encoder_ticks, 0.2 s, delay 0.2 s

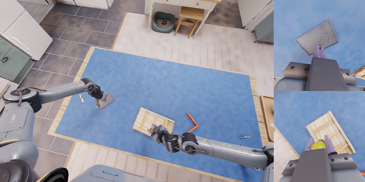R joints 53 52 -115 129 -10 -45 64, 253 -85 175, 26 42 -87, 84 -54 -1, 36. L joints 53 51 -97 81 -50 -15 121, 404 348 54, -1 -4 -100, 9 -100 3, 2. Torso joints 744. Base. Camera 215 12 931, 35 8 -93, 21 -98 0
2648,2644,741,3519,1932,1535,2776,36,2650,2624,943,2964,1479,1882,3419,2,744,0,0,2048

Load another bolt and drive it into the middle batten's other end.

2643,2642,738,3512,1945,1538,2765,0,2630,2636,916,3116,1561,1817,3340,0,745,0,0,2048
